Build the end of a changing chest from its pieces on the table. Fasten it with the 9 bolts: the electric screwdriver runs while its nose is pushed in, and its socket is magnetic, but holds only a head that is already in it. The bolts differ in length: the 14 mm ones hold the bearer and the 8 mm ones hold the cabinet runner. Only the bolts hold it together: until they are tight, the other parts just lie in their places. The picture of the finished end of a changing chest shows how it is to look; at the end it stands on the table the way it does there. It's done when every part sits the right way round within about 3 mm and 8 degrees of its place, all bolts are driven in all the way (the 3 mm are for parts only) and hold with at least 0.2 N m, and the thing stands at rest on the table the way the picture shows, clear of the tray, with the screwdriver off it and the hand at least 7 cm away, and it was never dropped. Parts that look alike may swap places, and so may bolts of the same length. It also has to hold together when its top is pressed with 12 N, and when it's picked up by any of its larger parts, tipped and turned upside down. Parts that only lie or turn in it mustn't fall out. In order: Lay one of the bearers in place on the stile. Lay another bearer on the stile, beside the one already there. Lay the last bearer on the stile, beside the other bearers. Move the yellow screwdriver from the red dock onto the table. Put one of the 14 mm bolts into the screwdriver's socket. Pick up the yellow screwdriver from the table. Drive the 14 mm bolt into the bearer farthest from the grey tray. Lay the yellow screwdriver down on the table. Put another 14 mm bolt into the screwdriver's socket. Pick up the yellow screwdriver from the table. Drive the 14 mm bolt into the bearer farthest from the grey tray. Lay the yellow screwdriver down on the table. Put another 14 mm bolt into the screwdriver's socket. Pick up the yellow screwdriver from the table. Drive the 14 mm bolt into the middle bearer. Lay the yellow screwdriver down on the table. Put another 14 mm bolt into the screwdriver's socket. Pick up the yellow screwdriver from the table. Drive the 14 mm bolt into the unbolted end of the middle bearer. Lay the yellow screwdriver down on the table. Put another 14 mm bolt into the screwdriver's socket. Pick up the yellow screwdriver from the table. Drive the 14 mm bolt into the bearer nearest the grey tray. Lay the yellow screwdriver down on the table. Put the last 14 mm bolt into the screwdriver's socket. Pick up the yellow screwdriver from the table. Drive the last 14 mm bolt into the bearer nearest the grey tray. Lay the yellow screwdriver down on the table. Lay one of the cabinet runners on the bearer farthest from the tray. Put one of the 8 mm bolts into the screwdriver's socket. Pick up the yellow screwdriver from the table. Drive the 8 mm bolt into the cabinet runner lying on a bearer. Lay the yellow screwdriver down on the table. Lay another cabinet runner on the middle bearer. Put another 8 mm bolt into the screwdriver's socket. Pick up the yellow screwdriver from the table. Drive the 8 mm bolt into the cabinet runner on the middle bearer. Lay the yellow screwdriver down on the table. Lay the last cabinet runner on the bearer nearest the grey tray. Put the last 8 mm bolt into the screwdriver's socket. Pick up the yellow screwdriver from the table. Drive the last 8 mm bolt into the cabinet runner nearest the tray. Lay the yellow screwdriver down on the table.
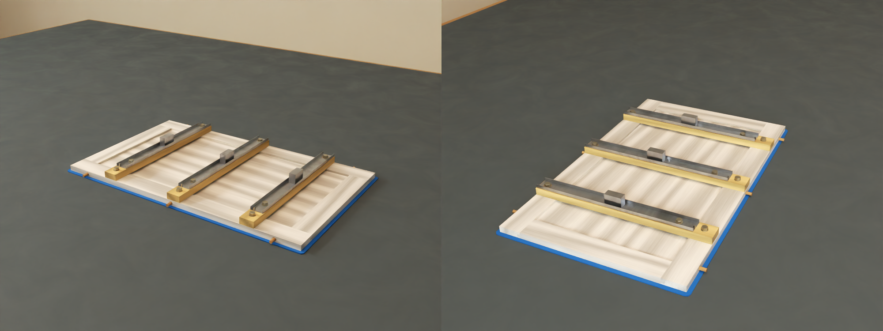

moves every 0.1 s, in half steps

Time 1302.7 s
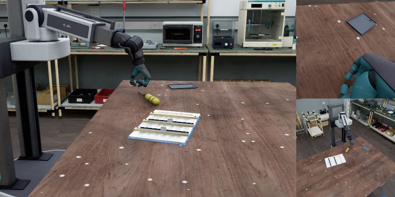C515 R484590643460592503584535541000t518536605i519560604m506535584r491531577l482532569e460529637

R513480480498500477500t500494500i499506501m500501503
R513482475498500474500t499491500i498509501m500501502l500501501
R515484476498500472500t499489500i498510501
R515486474497500471500t499490501i498510500
R515488476497500471500i499507500
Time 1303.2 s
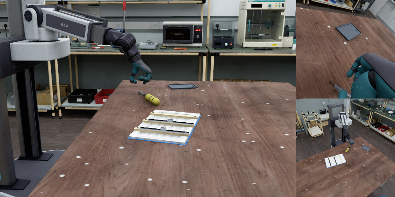C515 R488585636484599501590514541017t517523605i517573605m506536586r491532578l482532570e452527633

R514488478498500474500
R512490481497500479500
R507492486499500484500
R505496491500500491500
hold
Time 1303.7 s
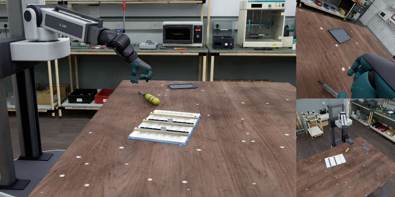C515 R490583633499600500591501541020t517521606i517575605m506536586r491532578l482532570e447527631

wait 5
Rt500498502i500503504m500501503
Rt501492509i499511511m499506515r499502511l500501504
Rt501482514i499520513m498530531r497518533l498507518
Rt496474514i503521510m498552534r496550543l493532533
Rt497478508i505517504m499560522r497566531l491557528
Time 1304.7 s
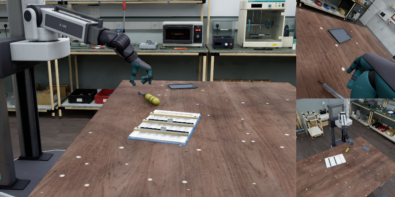C515 R491583633499600500591501541058t517504619i516594619m504561616r489548609l479540589e447527631

Rt500487502i504506501m500543507l491558512
Rt503494500i503505499m500522499r501528498l496538497
Rr500513496l499518493
Rt499498500l500508496
Rt498503500i500499501m500499500r500502499l500502499
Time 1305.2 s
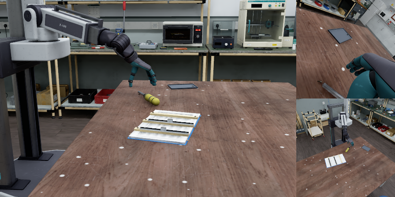C515 R491583633499600500591501541093t517490622i521604619m504605623r487604620l472600599e447527631

R505500494t498507500i500495502m500495500r500496500l500497502
R508500484t499510500i500492502m500492500r500492500l501493504
R514502469t499511500i500491503m500490500r500490500
R519502458t500511500i500491502m500489500r500489500l501493503
R522500453t500511500i500493502m500489500r500489500l500493503
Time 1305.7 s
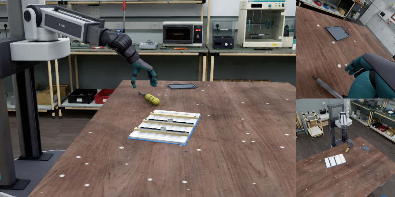C515 R493583627499600500591501541076t515503622i521594622m504594623r488594620l472593603e450527625

R523500451499500497500t500509500i500492501m500489500r500490500l500492503
R524500449t500501500i500492501m500495500r500496500l500496501
R524500449t500499500m500496500r500496500l500497501
R522500453t500499500r500498500
R520498456t500502500
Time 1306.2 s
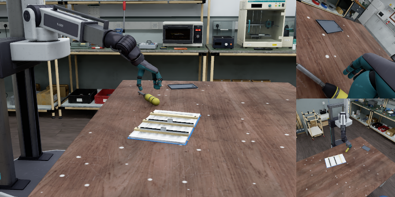C515 R499583614500600500591500541060t515509622i521583623m504584623r488584620l472586605e456528613

R515498467t500501500i500502500
R511500479t500505500i500499500m500498500
Rt500509499i500496500m500497499
R502500496t500512499i500493500m500496499
hold
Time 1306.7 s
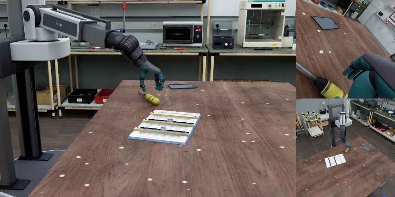C515 R501583608500600500591500541048t515517622i521580623m504581622r488584620l472585606e458528609

Rt500495500i500503499m500503500
Ri500505500
hold
hold
hold
hold
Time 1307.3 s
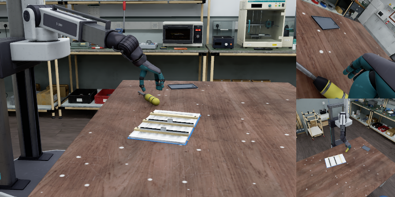C515 R501583608500600500591500541056t515513622i521584623m504583622r488584620l472585606e458528609

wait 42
R502502501
R502508501
R500518500500502500500
R501530498
R501538498
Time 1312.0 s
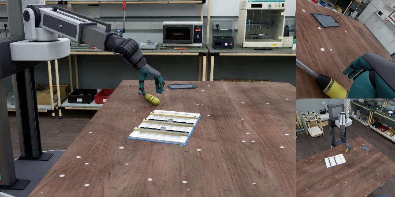C515 R501587608500600500592500540056t515513622i521584623m504583622r488584620l472585606e458531609

R501538498
R500534500
R500524500
R500516500
hold
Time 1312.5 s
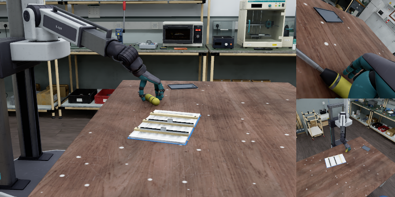C515 R501594608500600500592500540056t515513622i521584623m504583622r488584620l472585606e458537609

hold
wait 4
Rt500501500i500501499m500498500r500498500l500498500
Rt500503500i500499499m500495500r500495500l500495501
Ri500498500l500497501
Rt500503500i500494500m500496500r500495500l500501500
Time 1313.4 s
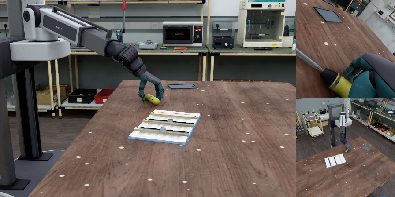C515 R501594608500600500592500540051t515515622i521583623m504580622r488580620l472582606e458538609

Rt500502500i500493500m500496500r500495500l501500500
Rt500502500i500495500m500496500r500495500l500497501
Rt500502500i500495500m500496500r500494500l500496501
Rt499502500i500495500m500496500r500494500
Rt499503500m500496500r500494500l500496501
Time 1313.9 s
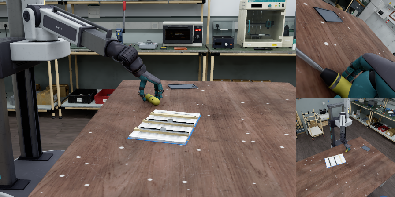C515 R501594608500600500592500540041t515518622i521574623m504574622r488572620l472579607e458538609

Rt500503500i500496500m500496500r500494500l500495501
Rt500504500i500496500m500496500r500494500l500495501
Rt500504500i500496500m500496500r500499500l501494500
Rt500504500i500496500m500496500
Rt500499500i500496500m500496500l500496500
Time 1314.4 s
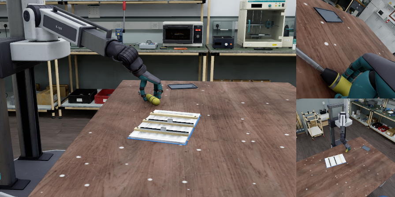C515 R501594608500600500592500540033t515521622i521569623m504569622r488568620l472572608e458537609

Rt500501500i500499500m500501500r500498499l500495500
Rt500506499i500499500m500500499l500495500
Rt501512497i500497499m500499499
Rt501511498
Ri500495499m500497500l500499500
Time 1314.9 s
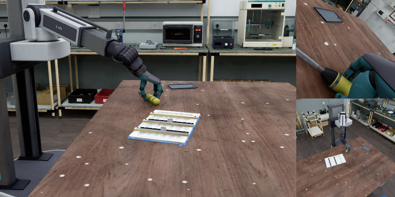C515 R501594608500600500592500540030t515523622i521568623m504569622r487568620l473566608e458538609

hold
R502500501
Rm500497499
Rt501513497i499493499m500496499r500497499
Rt503526492i499486497m500492498r500496499
Rt504537484i499479494m500489496r501494499
Rm500489496
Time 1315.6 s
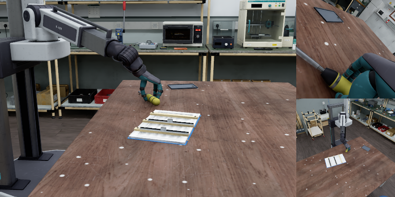C515 R501594608500600500592500540028t515524622i521567623m504567623r488567620l473565608e458538609

Rt505538483i499478493m500487495l500498500
R502500501500502500500r500493498
hold
hold
hold
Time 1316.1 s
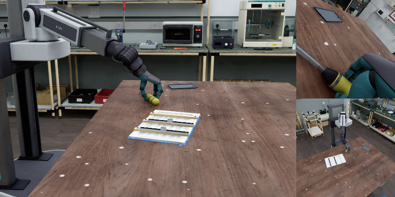C515 R501594608500600500592500540028t515524622i520567623m503567623r487566619l472563608e458538609

Rr501495499
Rt504538482
hold
hold
hold
hold
hold
hold
Rt503538483
hold
Rr500495499
hold
Rt503538482
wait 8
Rt502538482
Rm502488495
R503498499t502535485i501480495m502488496
R503492499t501532487i501482495m501490496
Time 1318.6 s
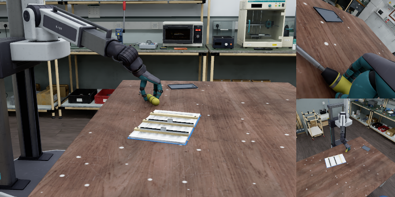C515 R501594608500600500592500539028t515524622i520567623m504567623r487566620l472563608e458537609

R501484498t500530489i501483496m500490497r500496499
R494470495t500528490i499484496m500490497
R488460487500498500500t500527490i499485496m501491497
R482458477502496501500t500527490
R478468469502496501500t500526491i500486497
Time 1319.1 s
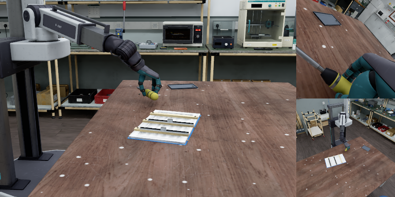C515 R499587606500600500591500541028t515524622i521567623m505567623r487567620l473563608e456531606

R474490467502496501500r501496499
R474512467501496503500
R481528475501496503500t499525491
R489532483i499487497
R495524493t500525491m500492497
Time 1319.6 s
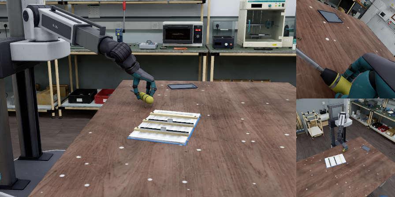C515 R493589598499600501590500544028t515523622i522567623m505567623r487567620l473563608e452534599

R498512499
hold
R502500501
hold
hold
hold
Rm500491497
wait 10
R500500500t501525492
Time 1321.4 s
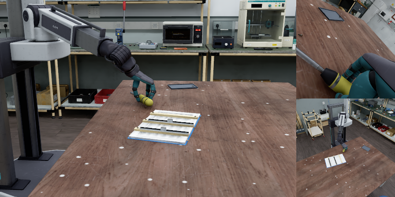C515 R493592598499600501590500544028t515523622i521567623m504567623r487567620l473563608e452536599

R500502500
R500502500500502500500
R498502499
R498504499500502500500
R500504500
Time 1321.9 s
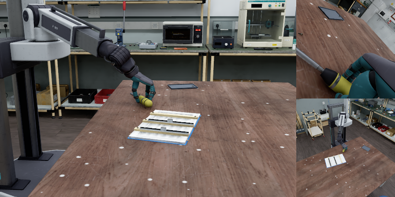C515 R492593598499600501591500543029t515523622i521567623m504567623r487567620l473563608e452537599

R499504502500502500500
R499502502
R498502499
R500498500m500491496
hold
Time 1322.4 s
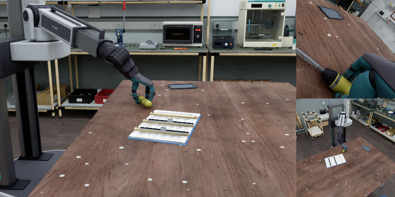C515 R492594598500600501591500542028t515524622i521567623m504567623r487567620l473563608e451537599

R502498501r500497499
hold
hold
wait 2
R500500500t500513497i500493499m500496499r500499500
Rt501500500i500499500m500500501r500500501
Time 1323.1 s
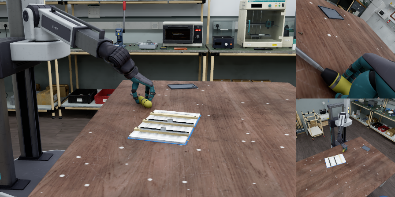C515 R492594598499600501591500542029t515523622i521567623m504567623r487567620l473563608e451537599

Rt500499500i500501500m500501500r500501500l500501500
hold
Rt500499500i500501500m500501499r500501499l500502500
Ri500501500r500502500l500502500
Rt500496500i500505500m500505500r500505500l500506500
Ri500507499m500506500r500507500l500509500
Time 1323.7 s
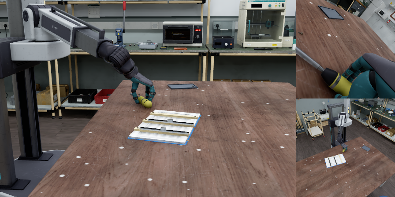C515 R492594598499600501591500542034t515521622i521570623m504569623r487569620l473566608e451537599

R503500499t500499499i500505499l500510500
Ri500502500l500507500
Rt500502500
Rl500502500
Rt500497500i500504500m500504500r500504500l500505499
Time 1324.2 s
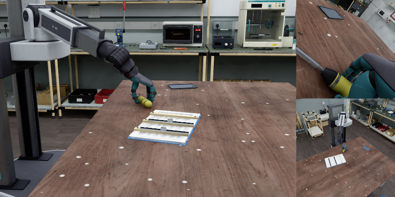C515 R492594598499600501591500542040t515520622i521575623m504575623r487576620l473577607e451537599

Rt500493500i500507500m500507500r500507500l500508498
Rt500493500i500507500m500507500r500507500
hold
hold
hold
R502498501
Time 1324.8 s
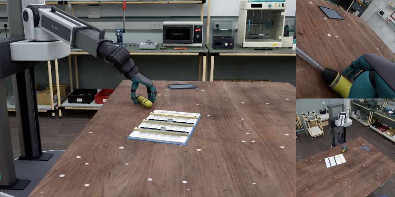C515 R492594598499600501591500542055t515513622i521582623m504583623r487583620l473585606e451537599

R500492500
R500484500
R502474501
R502466501500502500500
R502462501
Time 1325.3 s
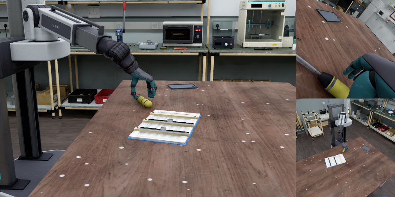C515 R492588598499600501591500541055t515513622i521582623m504583623r487583620l473585606e451533599

R504466502498502499500
R504476502
R503486499
R503494499
hold
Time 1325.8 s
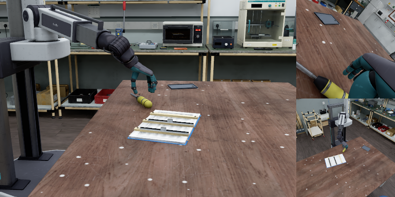C515 R492583598500600500591500540055t515513622i521582623m504583623r487583620l473585606e451528600

hold
R502502501500502500500
hold
R500500500500500500500
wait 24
Rt500499500i500501500
Rt500497500i499504499m500495499r500499500
Rt500490501i497511498m501482494r501486497l500493501
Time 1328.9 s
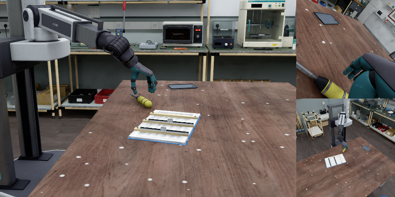C515 R492583598500600500592500540056t515512622i521584623m504582623r487583620l473585606e451528600

Rt500483501i495517497m501466481r501467486l503474499
Rt500481500i495517496m502464472r503457473l507456483
Ri497511497m503474476r504464467l507459470
Rm502486482r503481476l506473467
Rm500493489l503491482
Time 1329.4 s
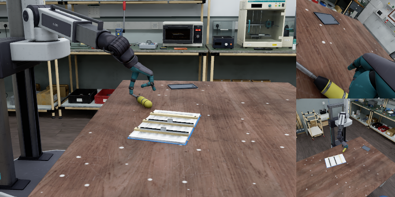C515 R492583598500600500592500540065t514492623i516603619m506541595r490536591l479538587e451528600

Rr500498496l502497491
Rr500498493l501499496
hold
hold
R503500504500498500500t501502500i500498501
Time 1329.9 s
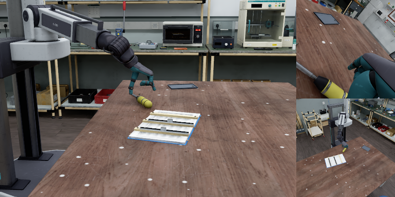C515 R492583598500600500592500540064t515490622i516603619m506536587r491532579l481532571e451528600

R501500516499494502500t501506500i500495502
R502502532496490503500t501509499i500492502
R501502555495482502500t500510500i500490503
R501502572492474503500t500509499i500490500
R500502583490470502500t499510493i499491496
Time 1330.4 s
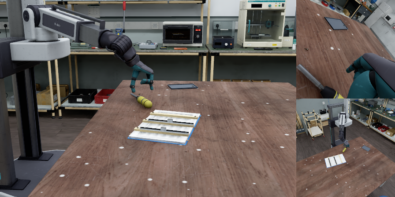C515 R492583607499600497587502549050t515500622i516594621m506536587r491532578l481532571e452527609

R501504586490470502500t500511488i500491490
R503504587492470503500t500509487i500491486
R504504585492470503500t501509490i501490488
R503506578493472501500t501509493i501490492
R502512566493476501500t502510495i502490497
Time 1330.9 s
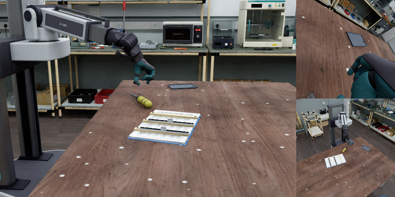C515 R492584629499599487570510571027t516516608i516578607m506536587r491532578l481532571e456526628

R501524543496484500500t501510497i501491499
R501532525498492499500t501511498i501491499
R502528510500496500500t500511500i500495500
R502518501t500508500i500495500
R501510498i501495499
